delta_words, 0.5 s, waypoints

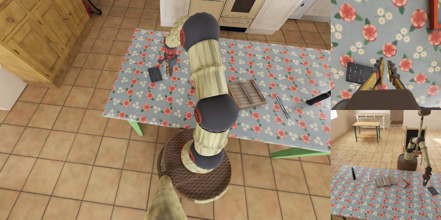R 38 797 665, 2 100 1, 55 0 -83, 11. Base. Camera 1632, 0 92 40, 100 0 0

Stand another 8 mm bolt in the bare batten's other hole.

R left 93 down 12 away 17 cw 19 tipleft 1 B500500500
